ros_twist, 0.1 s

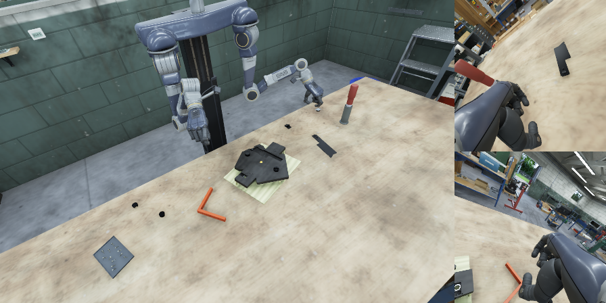R 443 -228 279, 32 0 -95, 86 -43 29, 19, tips 17 23 106, 17 71 108, 6 44 74, -10 40 66, -22 39 60. L 330 470 99, 0 0 -100, -98 -22 0, 19, tips 16 -23 107, 17 -70 107, 6 -43 74, -10 -40 66, -22 -39 59. Base. Camera 1070 -433 829, -67 30 -68, 50 86 -12

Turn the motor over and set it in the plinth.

right_twist: {linear: {x: 0.000, y: 0.000, z: 0.000}, angular: {x: 0.00, y: 0.00, z: 0.00}}
right_gripper: {position: 0.019}
right_thumb: {thumb_x: 0.000, thumb_y: 0.000, thumb_z: 0.000}
right_index: {index_x: 0.000, index_y: 0.000, index_z: 0.000}
right_middle: {middle_x: 0.000, middle_y: 0.000, middle_z: 0.000}
right_ring: {ring_x: 0.000, ring_y: 0.000, ring_z: 0.000}
right_little: {little_x: 0.000, little_y: 0.000, little_z: 0.000}
left_twist: {linear: {x: -0.071, y: 0.174, z: -0.112}, angular: {x: -0.01, y: 0.05, z: 0.15}}
left_gripper: {position: 0.019}
left_thumb: {thumb_x: 0.000, thumb_y: 0.000, thumb_z: 0.000}
left_index: {index_x: 0.000, index_y: 0.000, index_z: 0.000}
left_middle: {middle_x: 0.000, middle_y: 0.000, middle_z: 0.000}
left_ring: {ring_x: 0.000, ring_y: 0.000, ring_z: 0.000}
left_little: {little_x: 0.000, little_y: 0.000, little_z: 0.000}
cmd_vel: {linear: {x: 0.000, y: 0.000}, angular: {z: 0.00}}
